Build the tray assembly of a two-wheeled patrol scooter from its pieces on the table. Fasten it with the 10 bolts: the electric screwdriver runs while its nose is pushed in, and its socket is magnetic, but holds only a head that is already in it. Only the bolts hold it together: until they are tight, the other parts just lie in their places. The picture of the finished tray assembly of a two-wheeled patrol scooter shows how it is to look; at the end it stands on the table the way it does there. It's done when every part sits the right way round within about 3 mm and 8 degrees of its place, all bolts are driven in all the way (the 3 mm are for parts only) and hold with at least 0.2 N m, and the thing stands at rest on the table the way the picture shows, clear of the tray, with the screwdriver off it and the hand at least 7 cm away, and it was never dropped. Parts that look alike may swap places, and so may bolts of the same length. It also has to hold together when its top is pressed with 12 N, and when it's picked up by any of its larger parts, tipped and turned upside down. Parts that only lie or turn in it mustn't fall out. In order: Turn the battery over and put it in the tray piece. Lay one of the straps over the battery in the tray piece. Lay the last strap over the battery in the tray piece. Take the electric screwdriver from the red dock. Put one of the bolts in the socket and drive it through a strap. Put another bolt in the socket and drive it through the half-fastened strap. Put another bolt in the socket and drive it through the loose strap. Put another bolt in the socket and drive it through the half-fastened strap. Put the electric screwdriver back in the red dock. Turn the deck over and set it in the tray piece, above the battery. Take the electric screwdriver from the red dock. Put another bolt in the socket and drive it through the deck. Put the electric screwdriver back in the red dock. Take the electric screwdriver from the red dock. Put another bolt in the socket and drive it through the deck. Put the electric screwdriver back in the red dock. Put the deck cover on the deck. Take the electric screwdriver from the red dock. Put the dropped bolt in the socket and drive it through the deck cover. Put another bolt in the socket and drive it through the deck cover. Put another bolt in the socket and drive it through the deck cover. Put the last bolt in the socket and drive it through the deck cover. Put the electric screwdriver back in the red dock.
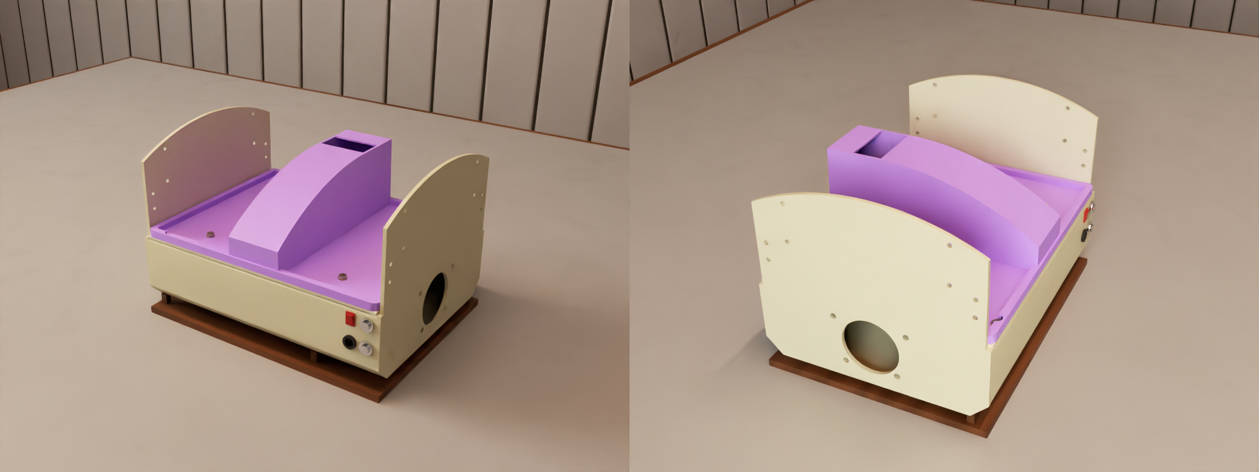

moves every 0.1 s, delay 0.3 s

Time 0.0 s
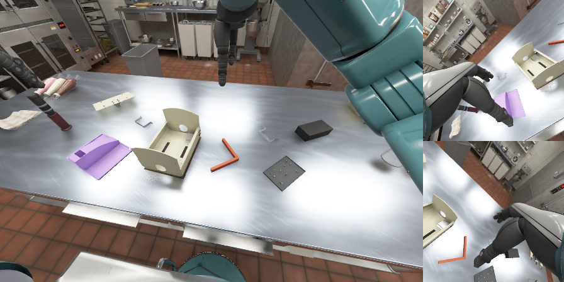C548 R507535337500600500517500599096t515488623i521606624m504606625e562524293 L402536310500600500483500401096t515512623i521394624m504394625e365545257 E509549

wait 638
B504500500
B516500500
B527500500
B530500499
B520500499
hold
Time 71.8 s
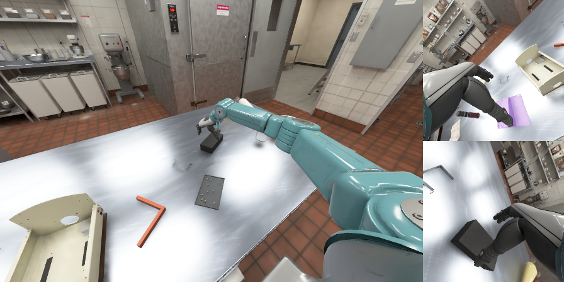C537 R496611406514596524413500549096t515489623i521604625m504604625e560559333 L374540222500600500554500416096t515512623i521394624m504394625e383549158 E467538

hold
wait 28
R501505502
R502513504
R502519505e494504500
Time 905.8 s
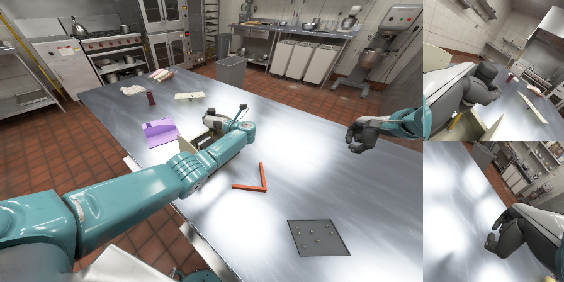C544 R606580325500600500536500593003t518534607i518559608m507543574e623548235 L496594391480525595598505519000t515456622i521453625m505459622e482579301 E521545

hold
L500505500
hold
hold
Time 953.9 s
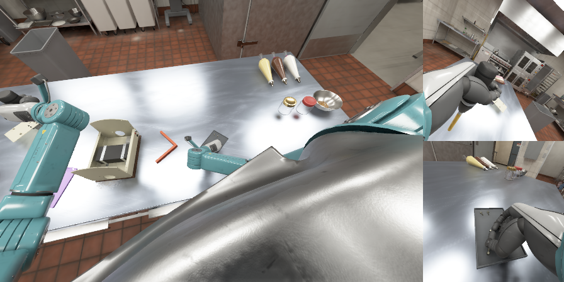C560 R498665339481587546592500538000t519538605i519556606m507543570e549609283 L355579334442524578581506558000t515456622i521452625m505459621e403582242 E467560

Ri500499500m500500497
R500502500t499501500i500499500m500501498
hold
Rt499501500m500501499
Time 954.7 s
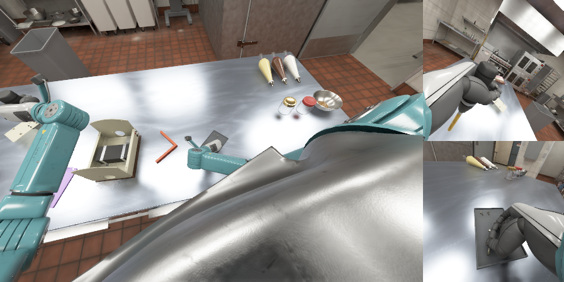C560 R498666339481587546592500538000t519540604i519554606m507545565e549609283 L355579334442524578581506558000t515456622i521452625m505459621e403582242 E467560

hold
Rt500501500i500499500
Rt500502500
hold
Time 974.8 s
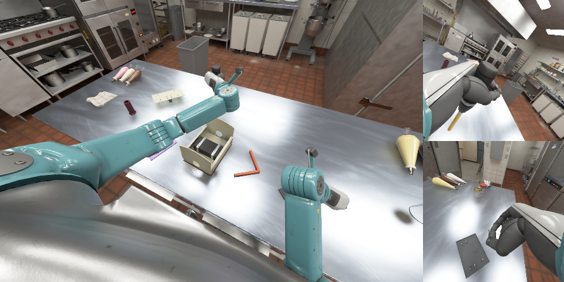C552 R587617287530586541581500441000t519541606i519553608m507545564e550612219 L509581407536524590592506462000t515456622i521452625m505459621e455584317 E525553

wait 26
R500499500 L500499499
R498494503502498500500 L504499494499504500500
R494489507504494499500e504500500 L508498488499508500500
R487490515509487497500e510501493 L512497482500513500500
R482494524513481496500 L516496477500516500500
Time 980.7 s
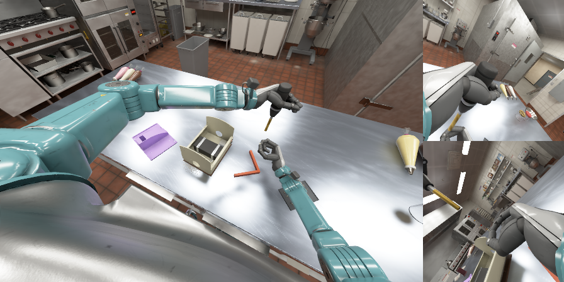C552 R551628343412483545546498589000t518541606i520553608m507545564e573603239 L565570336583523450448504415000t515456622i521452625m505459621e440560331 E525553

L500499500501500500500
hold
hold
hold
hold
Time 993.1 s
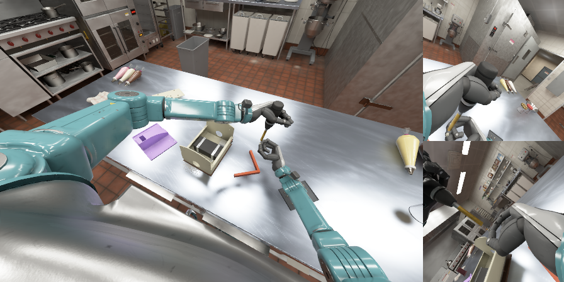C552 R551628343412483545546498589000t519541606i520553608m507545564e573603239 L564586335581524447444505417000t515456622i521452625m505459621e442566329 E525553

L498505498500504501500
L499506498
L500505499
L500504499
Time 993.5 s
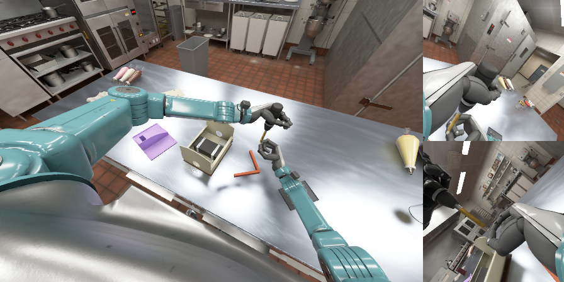C552 R551628343412483545546498589000t519541606i520553608m507545564e573603239 L564588334578524443440505420000t515456622i521452625m505459621e443563330 E525553

L500502501
hold
hold
L500499499
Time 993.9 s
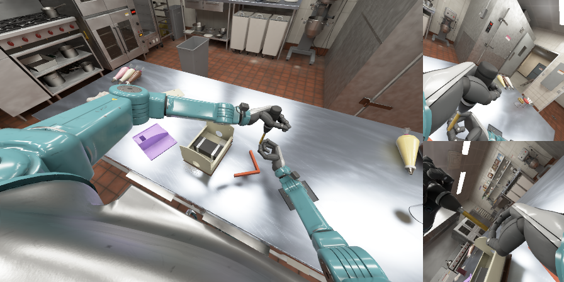C552 R551628343412483545546498589000t519541606i520553608m507545564e573603239 L564590334577524441439504421000t515456622i521452625m505459621e444563330 E525553

hold
L500500499
L501500499
hold
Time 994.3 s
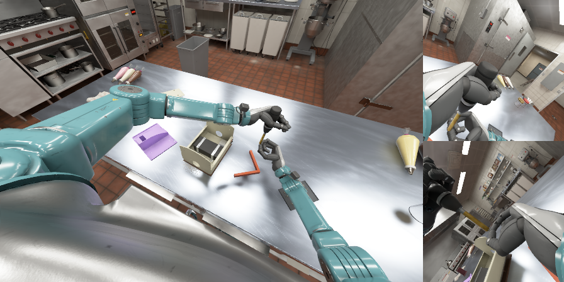C552 R551628343412483545546498589000t519541606i520553608m507545564e573603239 L564590334577524441439504421000t515456622i521452625m505459621e444563330 E525553

L501499500
L501499501
hold
hold
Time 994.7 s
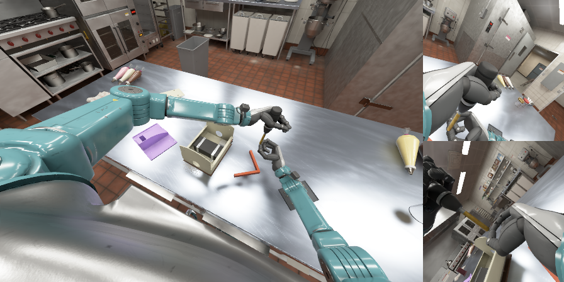C552 R551628343412483545546498589000t519541606i520553608m507545564e573603239 L564591334577524441439504421000t515456622i521452625m505459621e444563330 E525553

L499500501
L498500501
L497500500
hold
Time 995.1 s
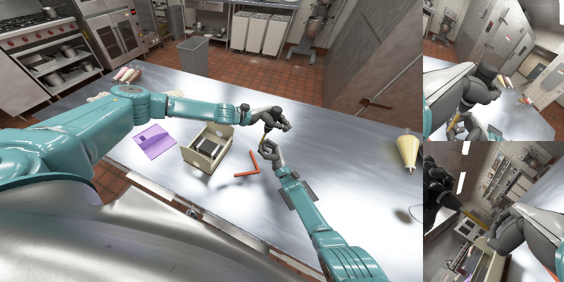C552 R551628343412483545546498589000t519541606i520553608m507545564e573603239 L564591334577524441439504421000t515456622i521452625m505459621e444563330 E525553

hold
L501500499
hold
hold
L501499500
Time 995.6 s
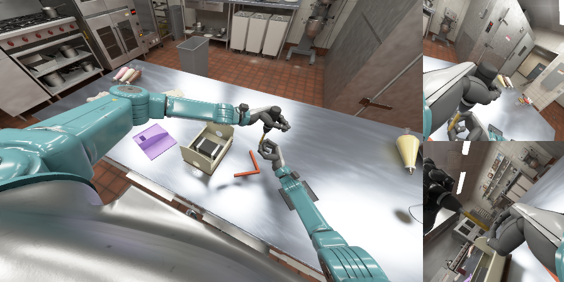C552 R551628343412483545546498589000t519541606i520553608m507545564e573603239 L564591334577524441439504421000t515456622i521452625m505459621e444563330 E525553

L501499501
hold
L499499501
L499499501
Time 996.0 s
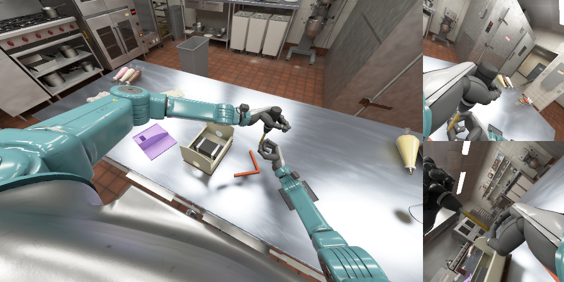C552 R551628343412483545546498589000t519541606i520553608m507545564e573603239 L564591334577524441439504421000t515456622i521452625m505459621e444563330 E525553

hold
L499500500
L499500498501500500500
L500500498
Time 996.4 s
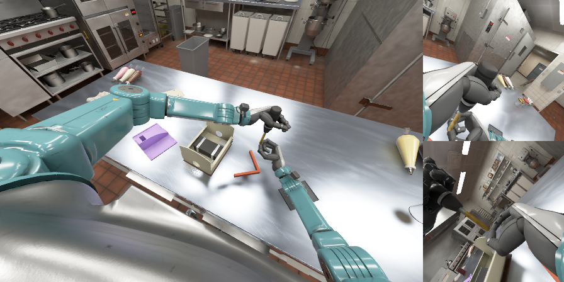C552 R551628343412483545546498589000t519541606i520553608m507545564e573603239 L564591334577524441439504421000t515456622i521452625m505459621e444563330 E525553

L501500499
hold
L501500499
L501499500
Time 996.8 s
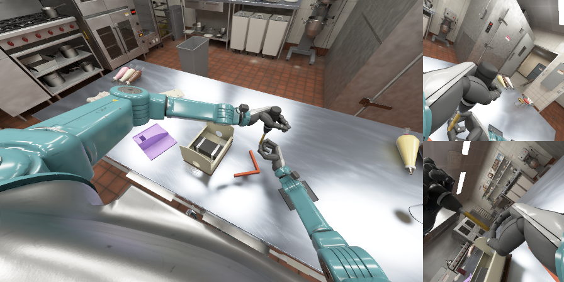C552 R551628343412483545546498589000t519541606i520553608m507545564e573603239 L564591334577524441439505421000t515456622i521452625m505459621e444563330 E525553

L500494500
L500490500
L502488501
L503489502
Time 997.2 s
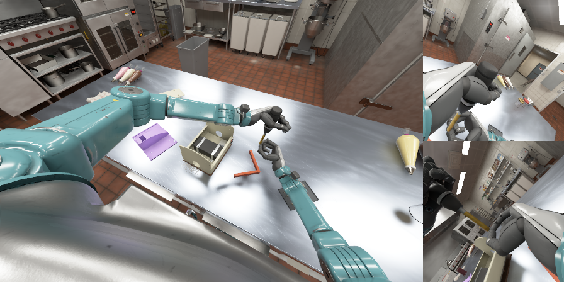C552 R551628343412483545546498589000t519541606i520553608m507545564e573603239 L564591334577524441439505421000t515456622i521452625m505459621e444563330 E525553

L503493501
hold
hold
hold
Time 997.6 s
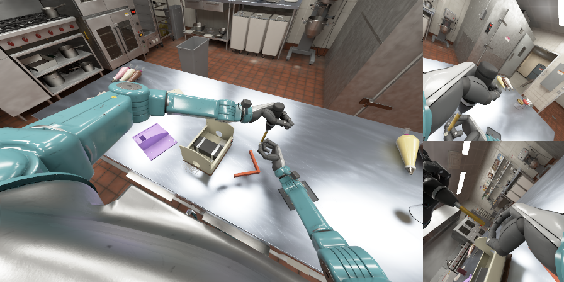C552 R551628343412483545546498589000t519541606i520553608m507545564e573603239 L565587334577524441439505421000t515456622i521452625m505459621e444561331 E525553

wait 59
Li496535476
hold
hold
hold
hold
hold
hold
L499501499500502500500
L497503498500504500500
L497504498500505501500
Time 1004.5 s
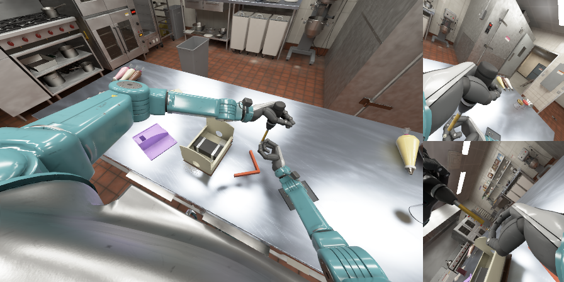C552 R551628343412483545546498589000t519541606i520553608m507545564e573603239 L565586334577524441439505421000t515456622i521452625m505459621e445560331 E525553

L497504498500506501500e504493502
L497503498500506501500
L496504498501505501500
L497504499
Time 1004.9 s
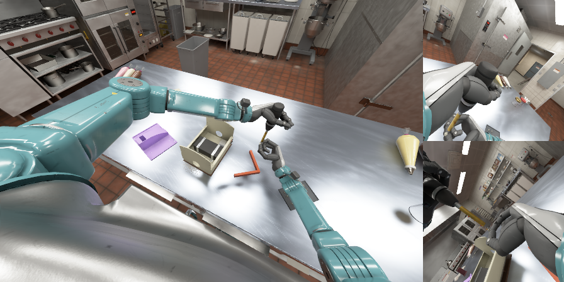C552 R551628343412483545546498589000t519541606i520553608m507545564e573603239 L564587334575524438435505424000t515456622i521452625m505459621e446558331 E525553

L499506499
L500504500
hold
L499500501500500500500
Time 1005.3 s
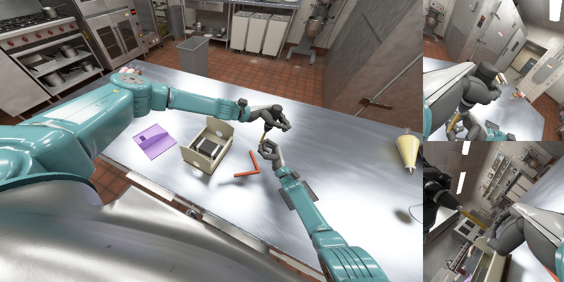C552 R551628343412483545546498589000t519541606i520553608m507545564e573603239 L563589333570524433430505429000t515456622i521452625m505459621e447557332 E525553

hold
L499500500
L499500499
hold
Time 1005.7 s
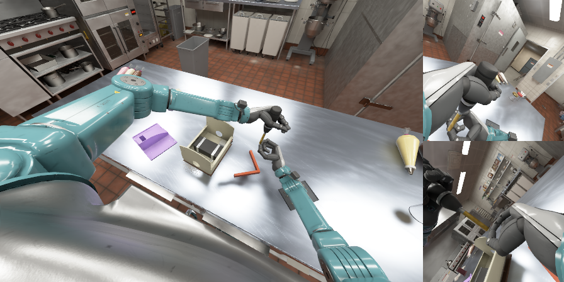C552 R551628343412483545546498589000t519541606i520553608m507545564e573603239 L563590333570524433430504429000t515456622i521452625m505459621e447557331 E525553

L500500499
L501499499
hold
L501499500
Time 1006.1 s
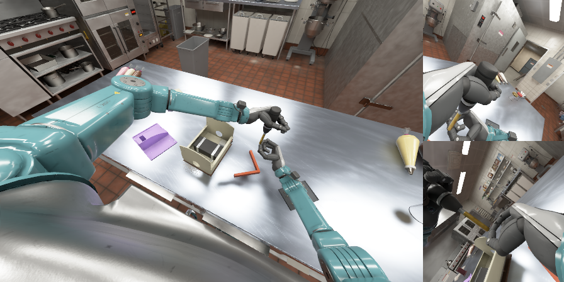C552 R551628343412483545546498589000t519541606i520553608m507545564e573603239 L562591333570524433430505429000t515456622i521452625m505459621e447558331 E525553

L501499501
L500499501
L499499501
L498500501
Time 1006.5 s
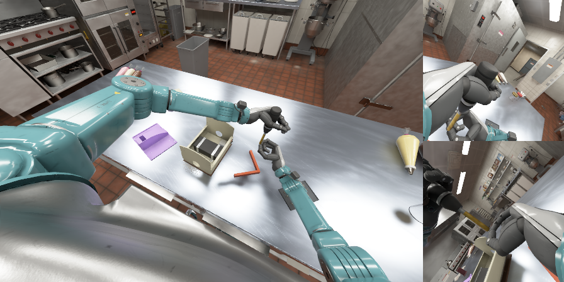C552 R551628343412483545546498589000t519541606i520553608m507545564e573603239 L563591332570524433430505429000t515456622i521452625m505459621e447558331 E525553

hold
L499501500
L499500499
hold
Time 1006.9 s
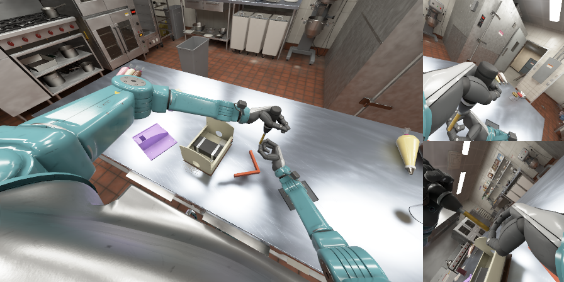C552 R551628343412483545546498589000t519541606i520553608m507545564e573603239 L563591333570524433430504429000t515456622i521452625m505459621e447558331 E525553

L500499499
L501499500
hold
L501499501
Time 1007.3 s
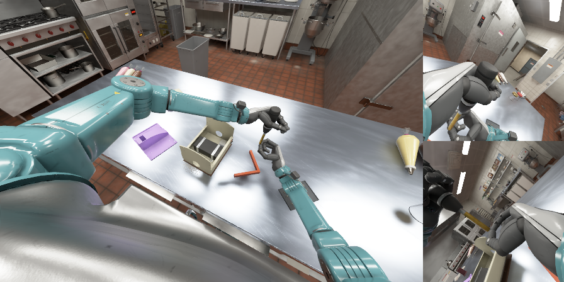C552 R551628343412483545546498589000t519541606i520553608m507545564e573603239 L562591333570524433430505429000t515456622i521452625m505459621e447558331 E525553

hold
L500500501
L499500500
hold
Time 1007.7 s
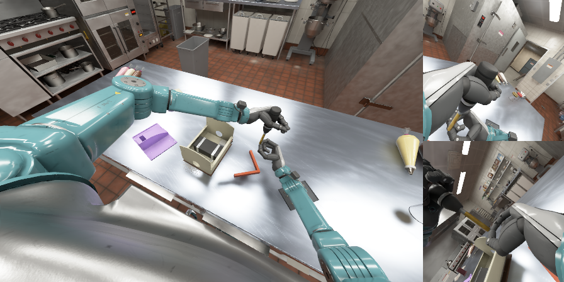C552 R551628343412483545546498589000t519541606i520553608m507545564e573603239 L563591333570523433430505429000t515456622i521452625m505459621e447558331 E525553

hold
L499500500
L499500499
hold
L500499499
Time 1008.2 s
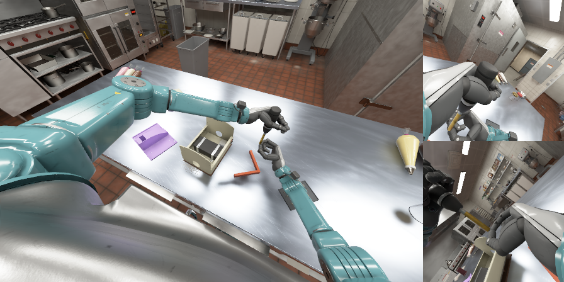C552 R551628343412483545546498589000t519541606i520553608m507545564e573603239 L563591333570524433430505429000t515456622i521452625m505459621e447558331 E525553

hold
hold
L500495500
L500489501
L502486501
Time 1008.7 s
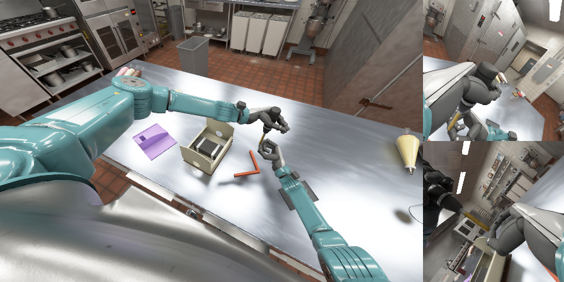C552 R551628343412483545546498589000t519541606i520553608m507545564e573603239 L562591332570524433430505429000t515456622i521452625m505459621e447558331 E525553

Rt499503498 L504488500
Ri500498499 L503493499
L501497500
hold
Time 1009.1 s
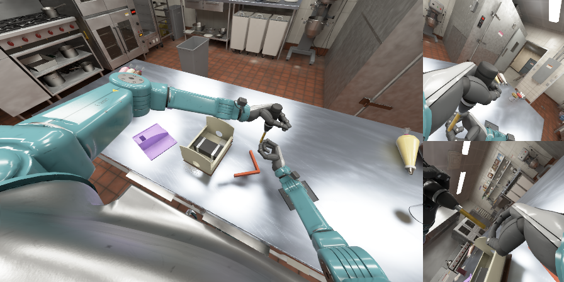C552 R551628343412483545546498589000t519541606i520552607m507545564e573603239 L563588333570524433430505429000t515456622i521452625m505459621e446556332 E525553

hold
hold
hold
hold
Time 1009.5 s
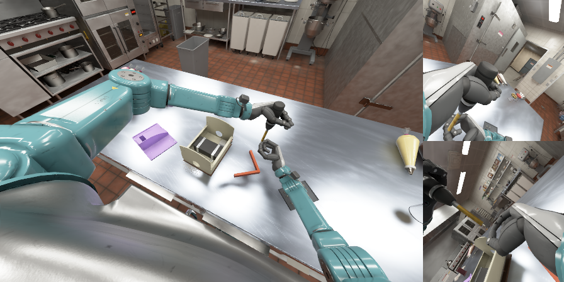C552 R551628343412483545546498589000t519542606i519552607m507545564e573603239 L564586333570524433430504429000t515456622i521452625m505459621e447554332 E525553

hold
hold
hold
hold
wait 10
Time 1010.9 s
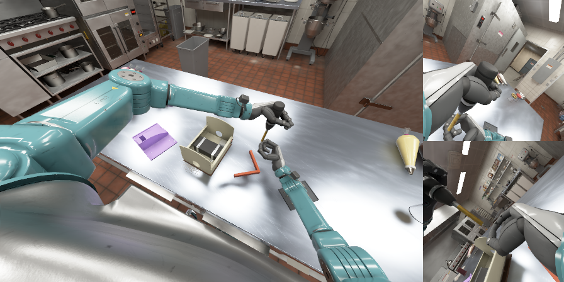C552 R551628343412483545546498589000t519542606i519552607m507545564e573603239 L564586333570524433430504429000t515456622i521452625m505459621e447555332 E525553

hold
hold
hold
hold
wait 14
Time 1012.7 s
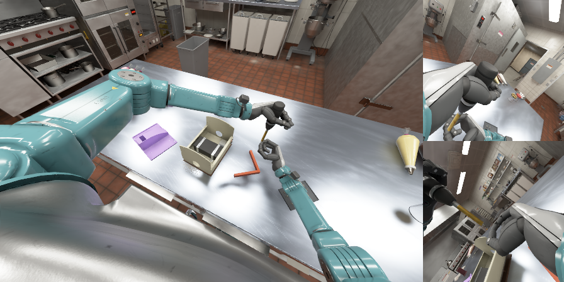C552 R551628343412483545546498589000t519542606i519552607m507545564e573603239 L564586333570524433430504429000t515456622i521452625m505459621e447555332 E525553

hold
hold
hold
hold
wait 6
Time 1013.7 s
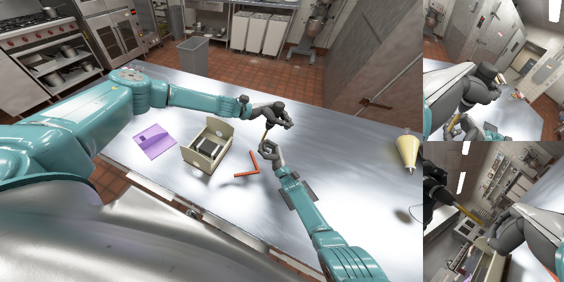C552 R551628343412483545546498589000t519542606i519552607m507545564e573603239 L564586333570524433430504429000t515456622i521452625m505459621e447555332 E525553

hold
hold
hold
hold
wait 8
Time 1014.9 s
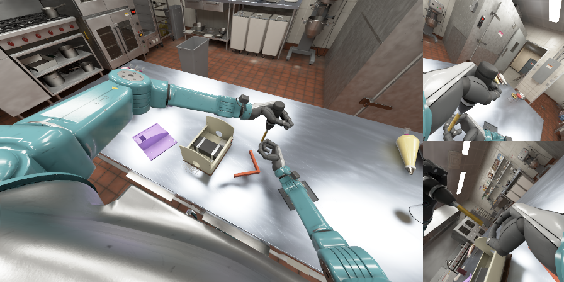C552 R551628343412483545546498589000t519542606i519552607m507545564e573603239 L564586333570524433430504429000t515456622i521452625m505459621e447555332 E525553

hold
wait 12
R503502496t499502499i500499500m500500501 L495499501501501500500
R509505488t499498499i499502500m500499503 L484500502501502500500
R513502483499500498500t499494500i499506501m500499504 L470500505500504501500
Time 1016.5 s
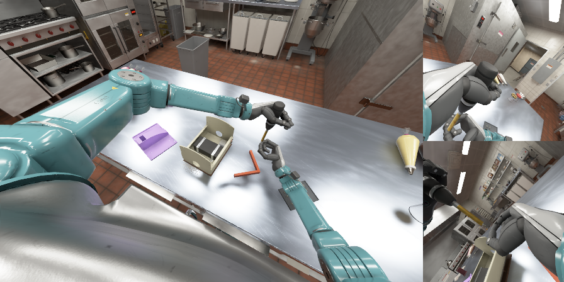C552 R551628343412483545546498589000t519542606i519552607m507545564e573603239 L564586333570524433430504429000t515456622i521452625m505459621e447555332 E525553

R511493484496500494500t500493501i499508501m500499508 L458500507500505501500
R508481489494499488500 L453500508501506500500
R504469495491499482500m499500505 L453500506500506500500
R502462498490500480500t500499500 L456500504500506501500
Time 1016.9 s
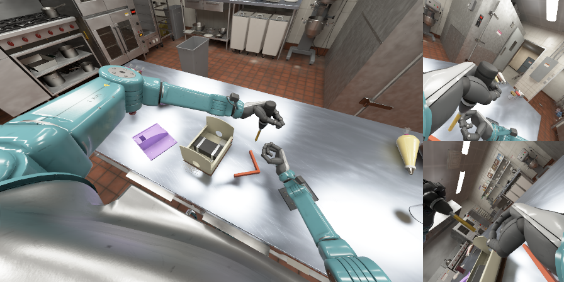C552 R555628338412486546546498589000t518538606i519555607m507544568e575604234 L554586334568524430427504431000t515456622i521452625m505459621e442553333 E525553

R504466496490500481500 L461500503500505501500
R508474496491499482500 L465500504501505500500
R512480496492499483500 L467500504501505500500
R518486492491500482500 L466500504500505501500e484491496
